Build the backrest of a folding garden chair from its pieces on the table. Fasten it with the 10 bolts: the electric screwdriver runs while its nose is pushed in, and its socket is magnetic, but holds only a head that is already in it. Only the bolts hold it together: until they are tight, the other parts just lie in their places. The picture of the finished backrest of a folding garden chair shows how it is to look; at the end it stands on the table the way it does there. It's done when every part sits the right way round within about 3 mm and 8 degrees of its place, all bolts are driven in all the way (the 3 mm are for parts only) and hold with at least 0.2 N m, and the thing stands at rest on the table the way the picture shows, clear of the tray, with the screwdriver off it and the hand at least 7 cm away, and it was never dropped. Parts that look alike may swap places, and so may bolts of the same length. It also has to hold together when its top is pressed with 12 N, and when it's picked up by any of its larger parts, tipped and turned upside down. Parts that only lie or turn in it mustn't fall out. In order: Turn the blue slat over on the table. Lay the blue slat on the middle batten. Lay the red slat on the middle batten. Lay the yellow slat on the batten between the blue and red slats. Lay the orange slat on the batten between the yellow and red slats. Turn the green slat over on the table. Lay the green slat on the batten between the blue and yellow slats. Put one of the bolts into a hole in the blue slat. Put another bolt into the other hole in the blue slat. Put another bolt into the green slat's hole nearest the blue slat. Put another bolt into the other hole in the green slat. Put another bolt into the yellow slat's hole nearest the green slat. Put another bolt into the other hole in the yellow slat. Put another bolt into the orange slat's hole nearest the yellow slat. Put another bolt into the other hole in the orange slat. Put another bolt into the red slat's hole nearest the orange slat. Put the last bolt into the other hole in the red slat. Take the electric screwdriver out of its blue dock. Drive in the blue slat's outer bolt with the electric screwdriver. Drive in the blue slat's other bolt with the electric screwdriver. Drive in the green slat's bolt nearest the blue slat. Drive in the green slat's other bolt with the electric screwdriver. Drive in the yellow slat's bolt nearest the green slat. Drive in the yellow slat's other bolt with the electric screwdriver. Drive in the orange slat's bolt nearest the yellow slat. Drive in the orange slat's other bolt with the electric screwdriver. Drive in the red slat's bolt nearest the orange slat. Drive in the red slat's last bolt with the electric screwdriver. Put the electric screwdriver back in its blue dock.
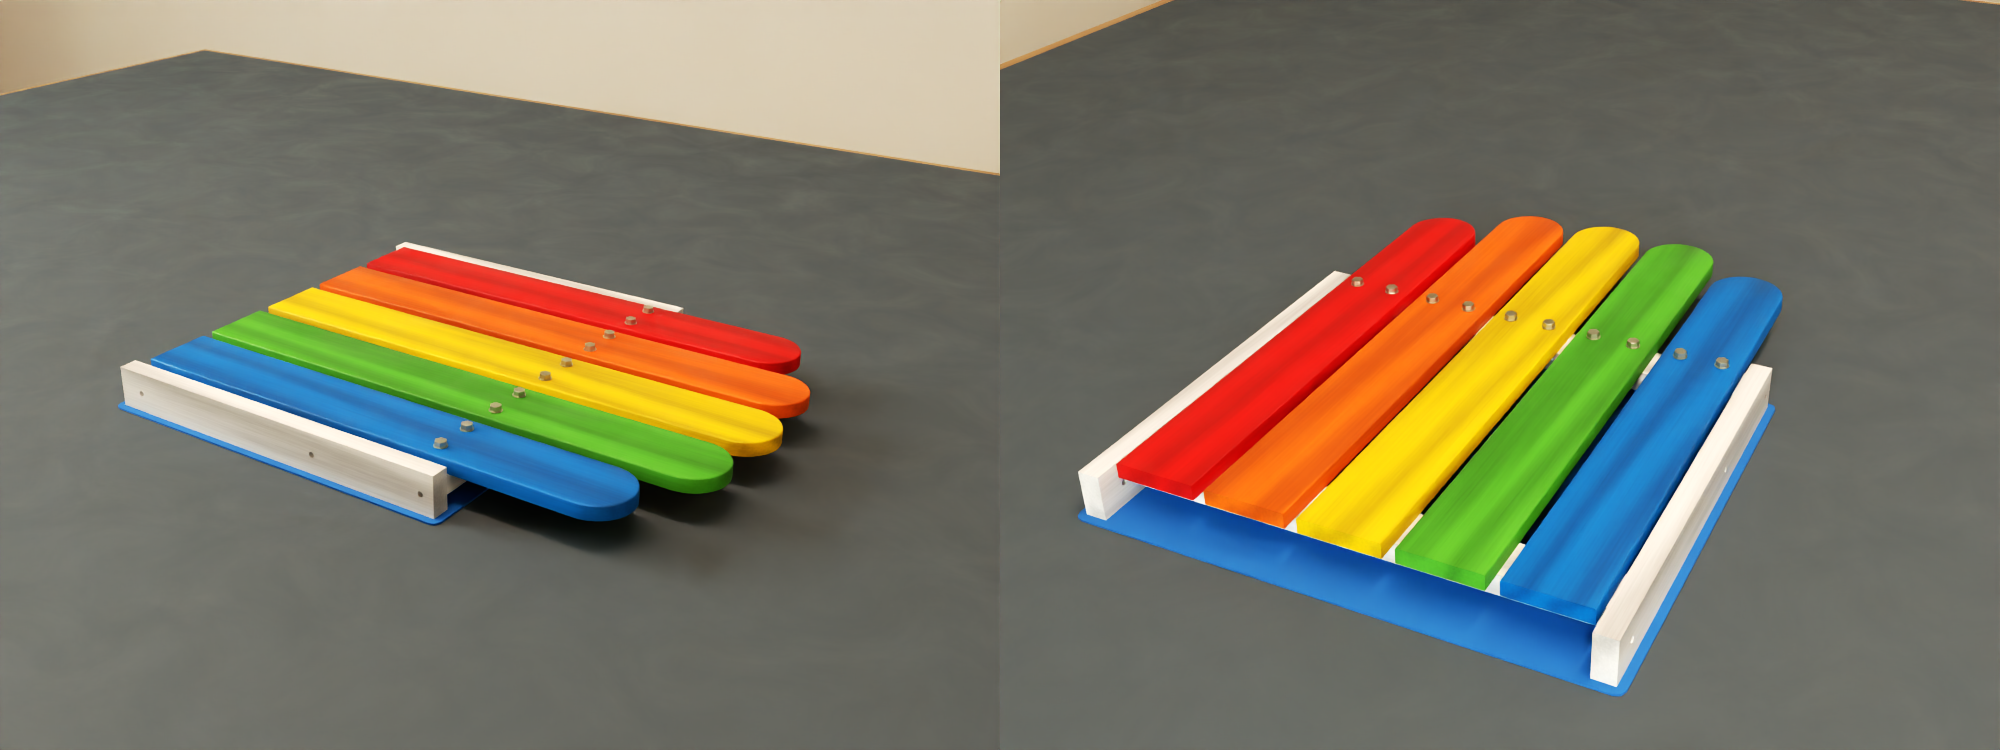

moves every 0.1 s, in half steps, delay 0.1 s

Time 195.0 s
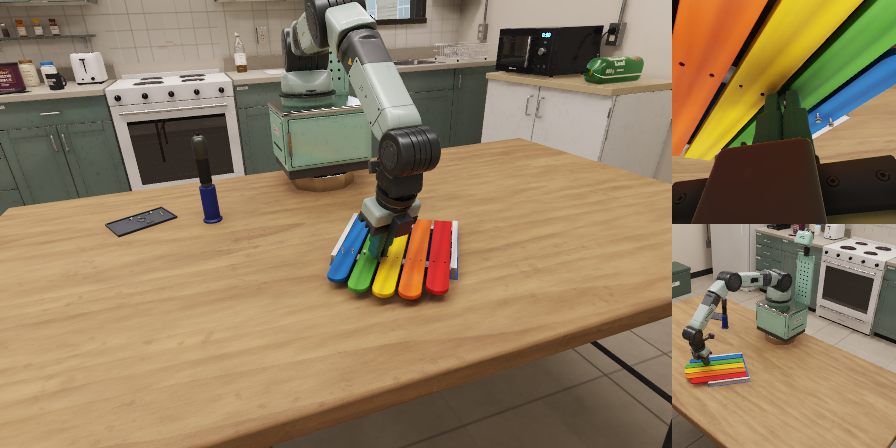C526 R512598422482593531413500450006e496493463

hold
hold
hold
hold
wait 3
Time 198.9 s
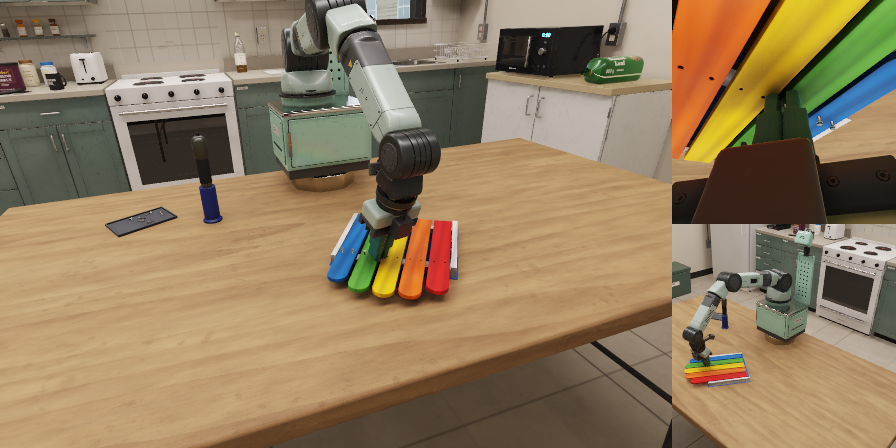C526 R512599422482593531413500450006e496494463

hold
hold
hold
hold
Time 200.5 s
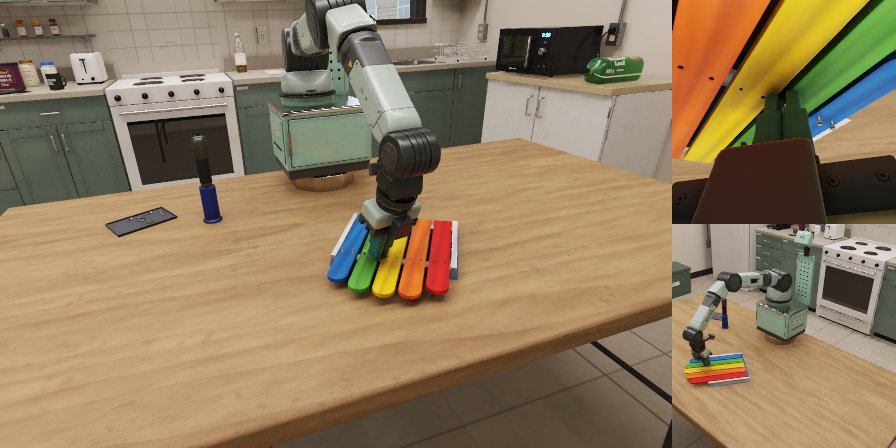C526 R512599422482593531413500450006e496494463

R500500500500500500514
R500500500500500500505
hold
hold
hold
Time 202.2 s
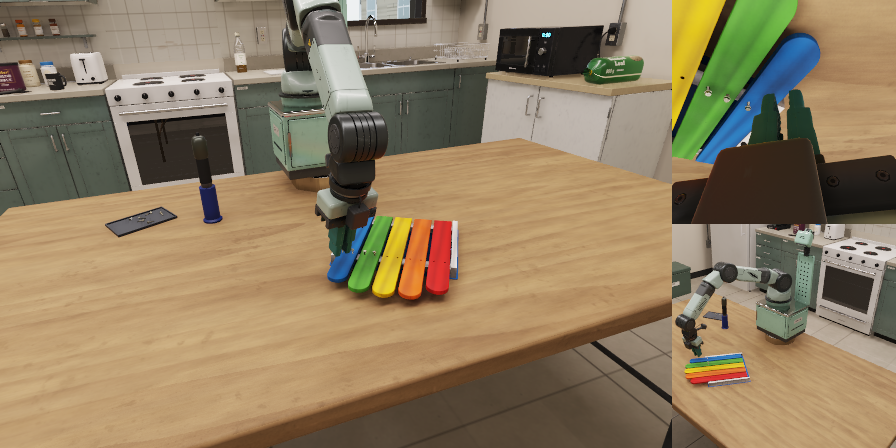C526 R486592414487597522414500448011e480484463

R400498479490498495500
R400498483490496495500
R399502489490496495500
R403504498491498493500
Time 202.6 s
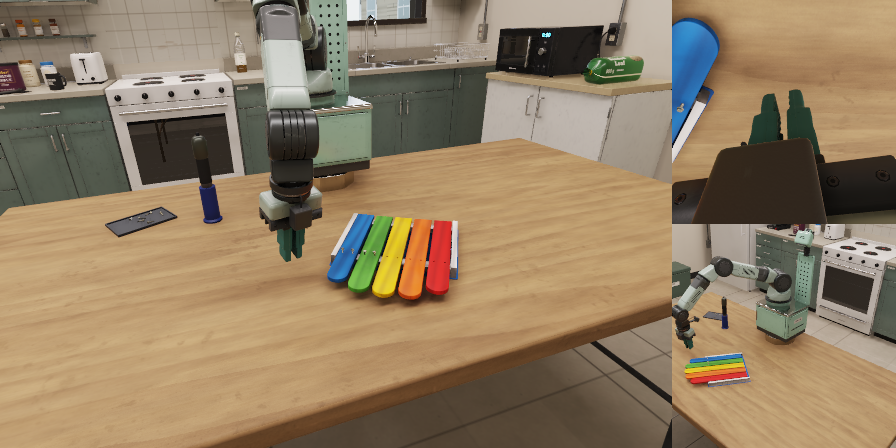C526 R466592411490598515416500446011e466481464

R404500506491498493500
R407496510490496495503
R403500517490496495500
R400504523489498493500
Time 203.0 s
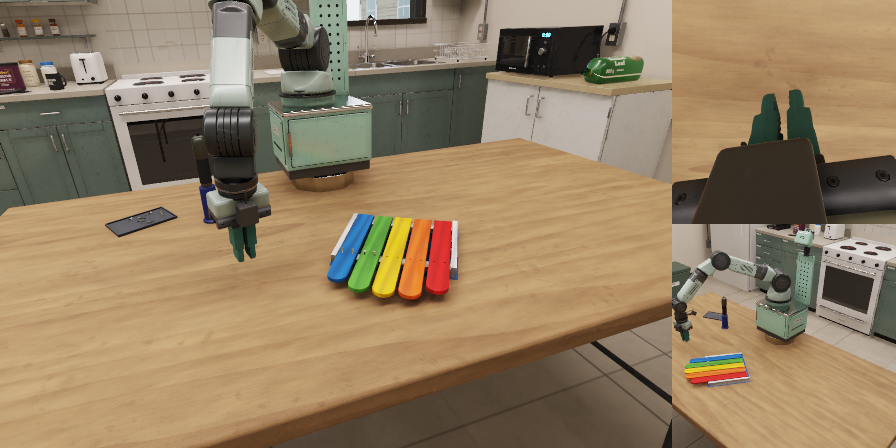C526 R445592413495600508417500445011e451478468

R400502527489498493500
R406500532489498493503
R409500538489498493503
R412500546489496493503
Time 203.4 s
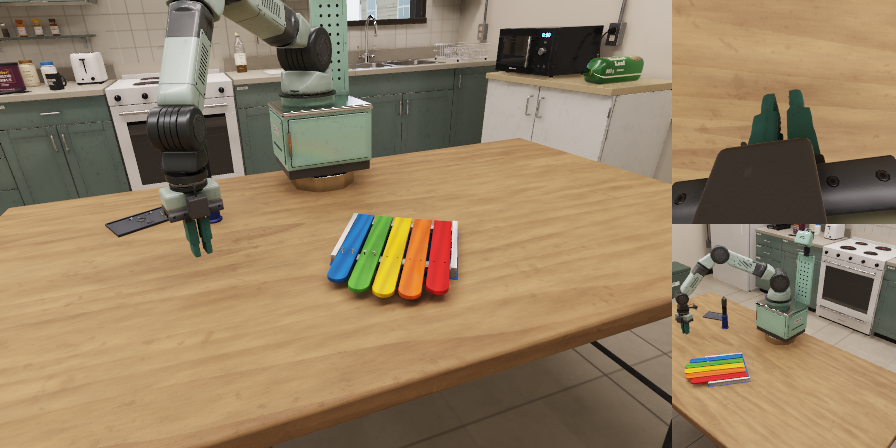C526 R423592420500600500418500443014e434475476

R418498553489496493496
R421498559489498493500
R417494566489498491500
R424494567489496491500e421494579
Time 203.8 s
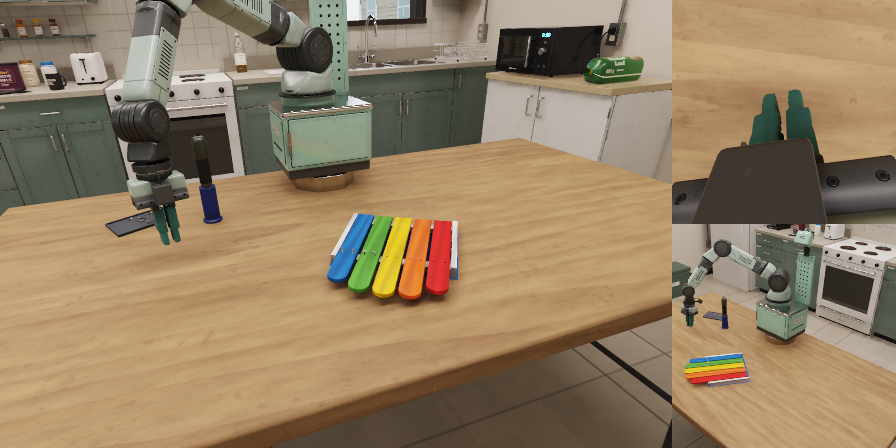C526 R405592433506599491419500441010e417471490

R428496571491496493500
R436500574491498493500
R441504582489498491500
R447506585489496491500
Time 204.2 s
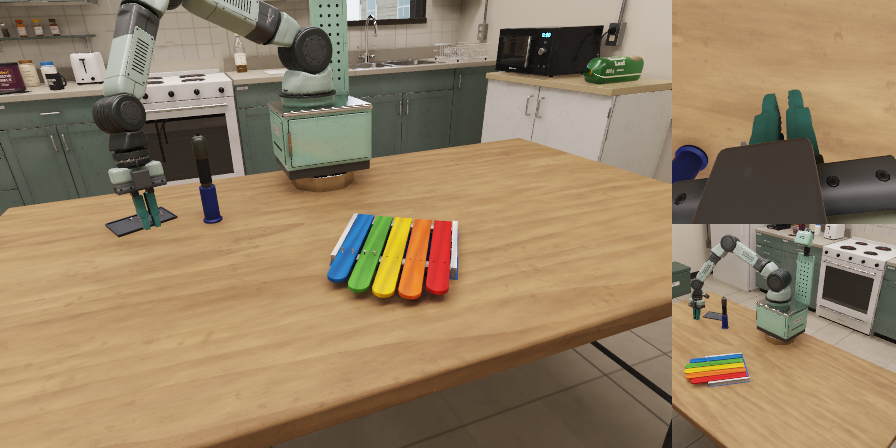C526 R389592452513598483421500439010e402471508

R455502586489496493500
R460500588491498493500
R464502592491498491500
R472508593489496491500
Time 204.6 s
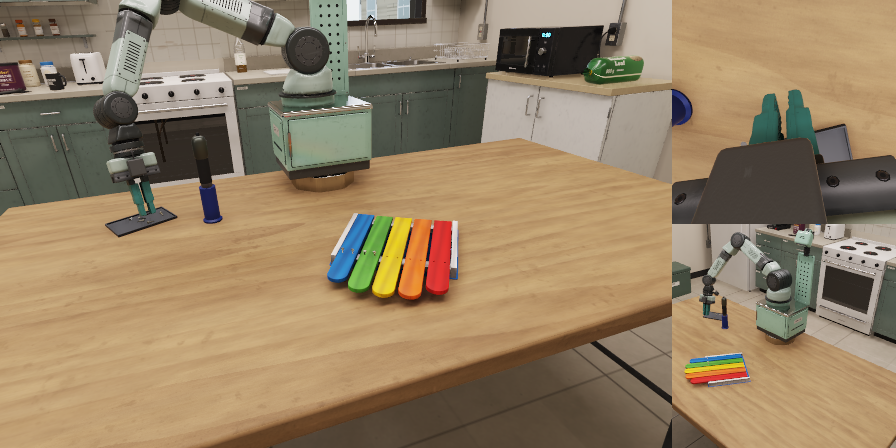C526 R381592472519595476422500437010e392473530

R480516594489496491500
R487520585491498493500
R487524579493498495500
R491522561495498494500
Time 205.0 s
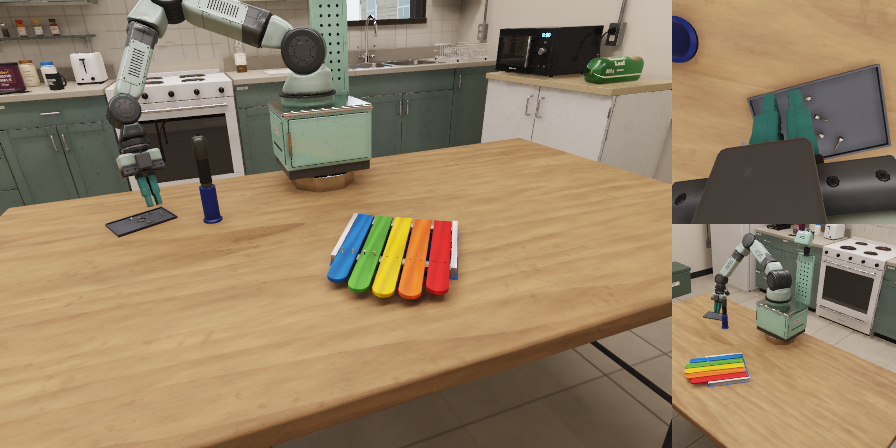C526 R378596488524593471423499436010e388478551

R494518543
R498512524498500498500
hold
hold
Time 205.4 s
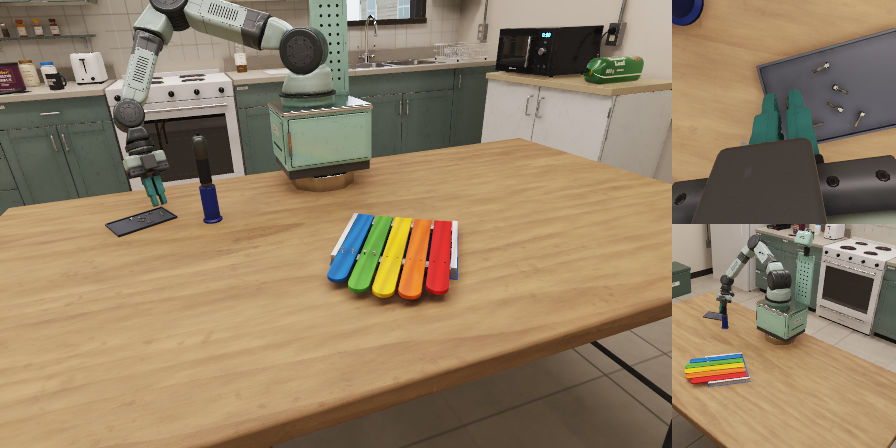C526 R377599494526591469424500435010e387481557

hold
hold
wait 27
R500500500498500498500
R500502500493500493500
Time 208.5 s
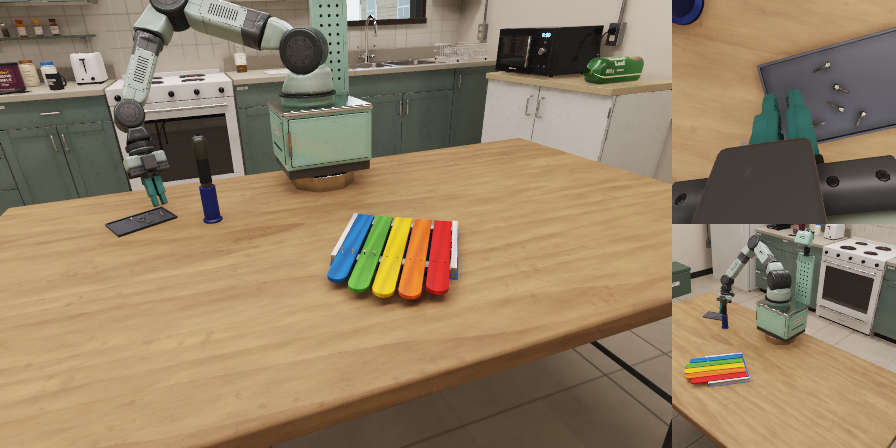C526 R377599494526591469424500435010e387481557

R498502500487500489500
R498502500483500485500
R498504500478500482500
R498506500476502480500
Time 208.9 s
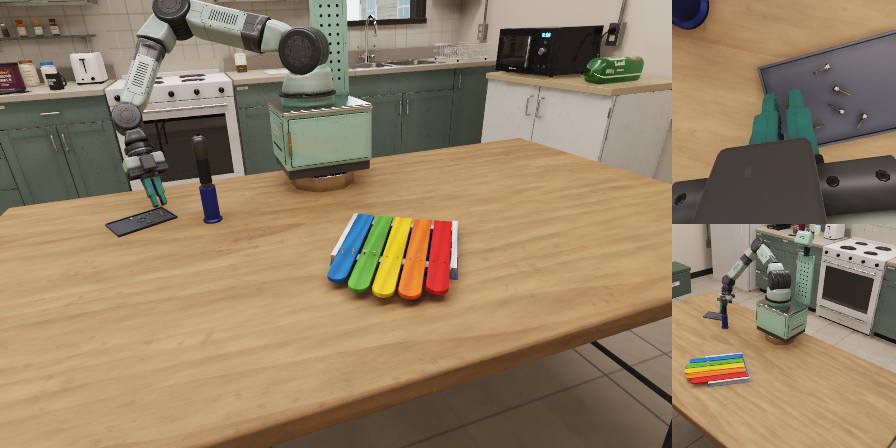C526 R377599494535585460424500435010e385492567

R498506500476502480500
R498504500474500480500
R500504500476500480500
R500506500480502482500
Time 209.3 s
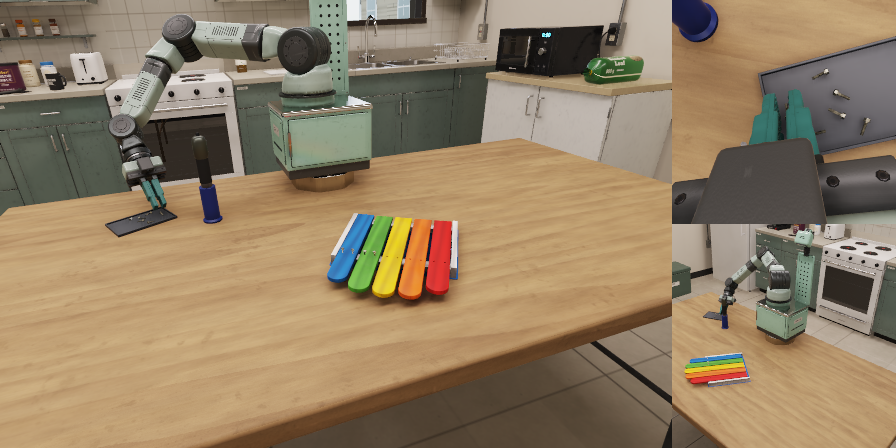C526 R376600494546569445423500436010e385507577

R500506500483502485500
R500508500487500491500
R500508500493500495500
R498506500
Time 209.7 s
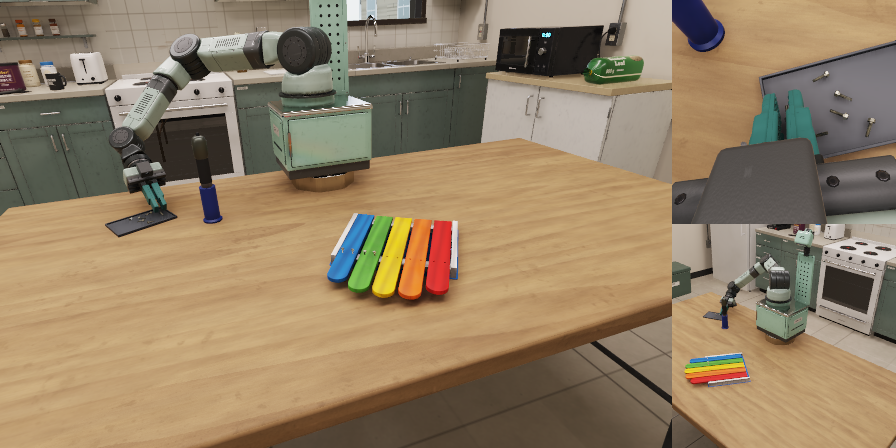C526 R377602494552558438423500436010e386516580

R498506500
R500504500
hold
R500502500
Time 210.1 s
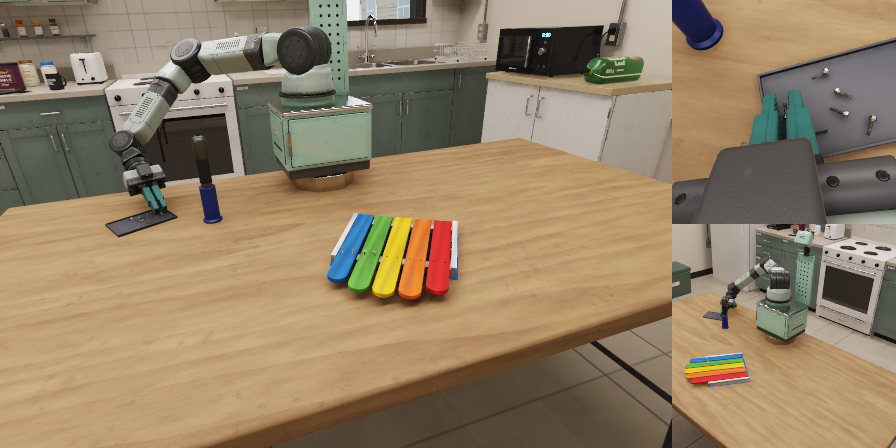C526 R376603494552558437423501436010e386517579

hold
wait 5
R500500500500500500490
hold
hold
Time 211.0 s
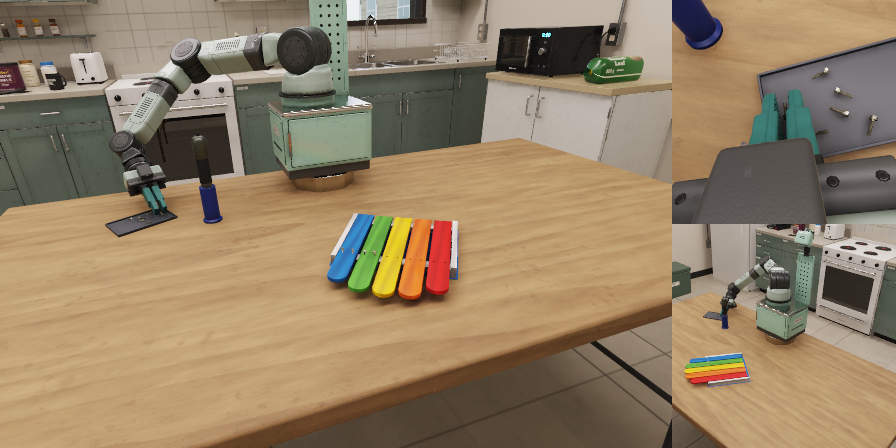C526 R376603494552558437423501436010e386517579

hold
hold
hold
R502494498e502502504
R501486494
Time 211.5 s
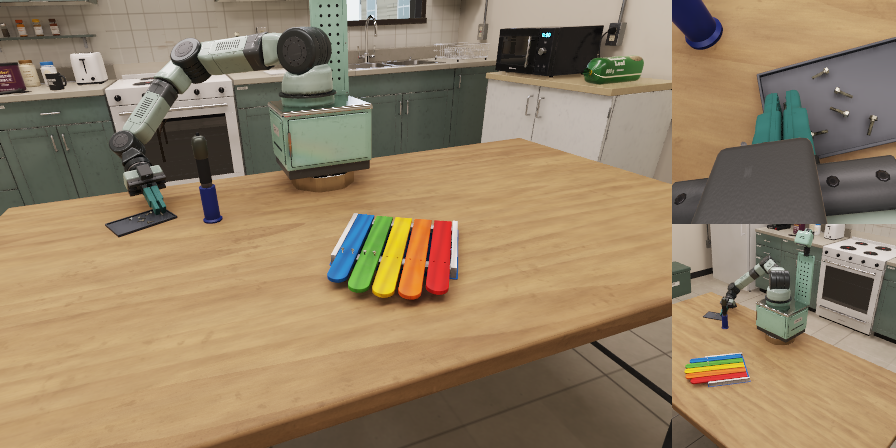C526 R376602494552558437423500436006e386517580

R501478486502502502500
R502468472504504504500
R506464453508508505500
R506464433511510509500
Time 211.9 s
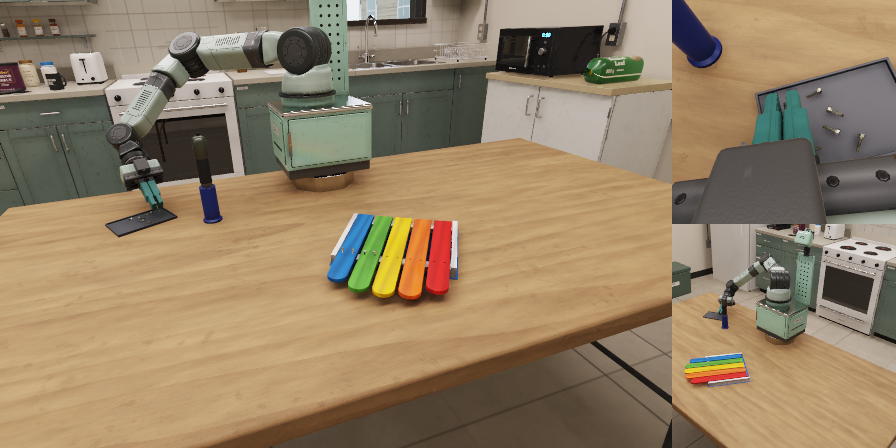C526 R377596488549561438421501439006e385510577

R509470419513512511500
R515480414515514511500
R522488410515514511500
R526496409517514511500
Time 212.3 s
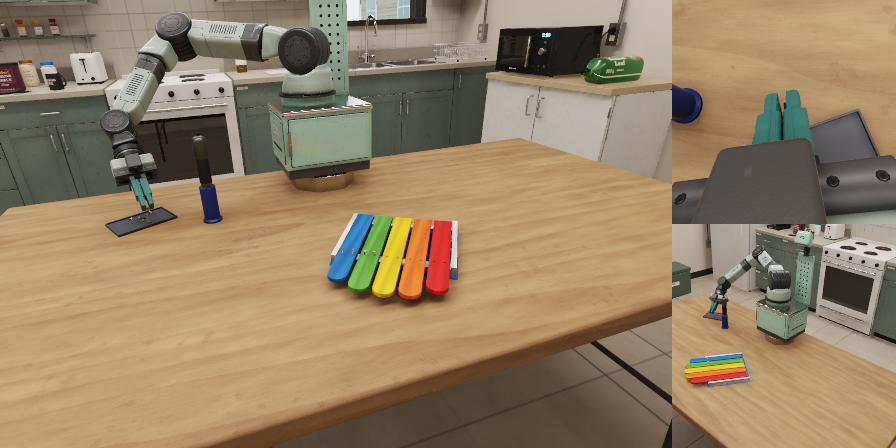C526 R380591469537571441415500447006e383497562

R532498409517516511500
R538500412517516511500
R545502418519514510500
R549502421519514510500
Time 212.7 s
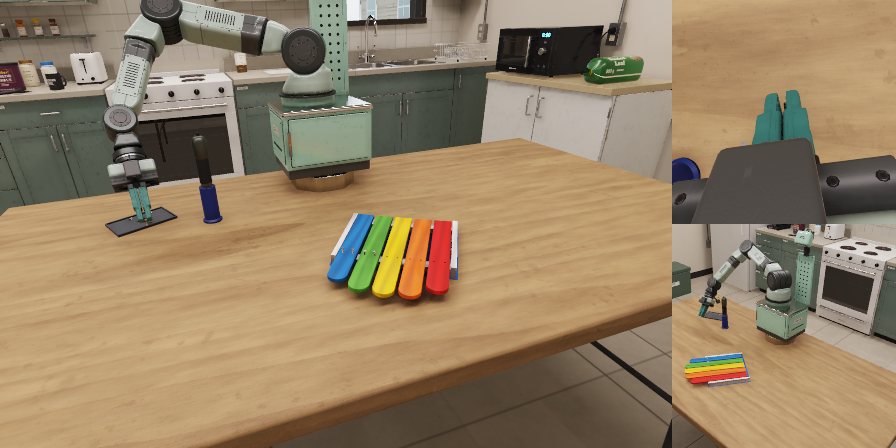C526 R389591449525582448410501457006e386485536

R552502427519516508500
R556498429519516508500
R560496428519514508500
R566496430519514506500
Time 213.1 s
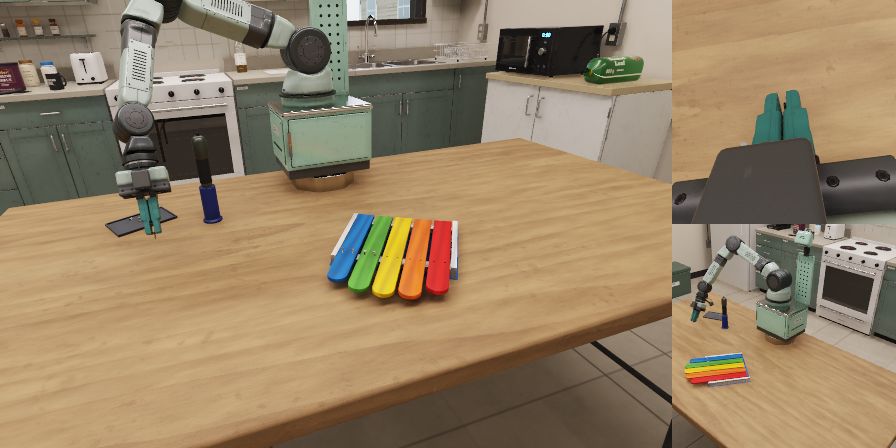C526 R401591434515589458405500468006e401474508

R570498434521514506500
R573498443521514506500
R578498449521514506500
R580500455519514506500
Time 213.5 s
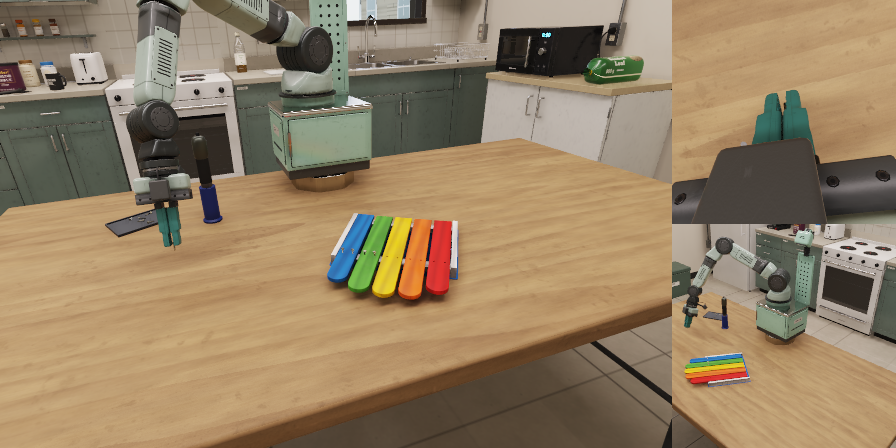C526 R417591421507595471402500478006e425469485

R585500458518514504500
R585500462520516502500
R583500467520514502500
R592500472518512502500
